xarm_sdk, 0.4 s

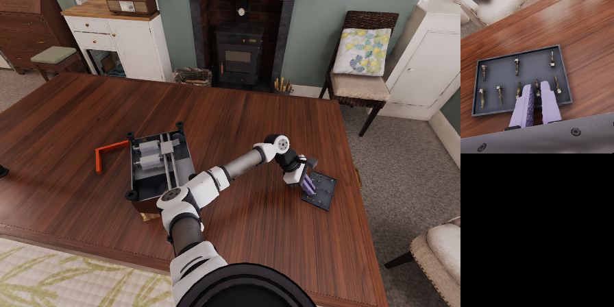R 713 -190 20, -19 -67 -72, -96 27 0, 12. Base. Head 11 48. Camera 247 15 678, 66 13 -74, 19 -98 0
arm.set_servo_cartesian([712.5, -190.2, 20.2, -179.8, -43.9, -105.9])
arm.set_gripper_position(95)
base.move(0.0, 0.0, 0.0)
head.move(10.8, 48.1)

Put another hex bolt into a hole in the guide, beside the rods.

arm.set_servo_cartesian([712.4, -190.0, 19.5, -179.8, -43.9, -106.0])
arm.set_gripper_position(2)
base.move(0.0, -0.1, 0.0)
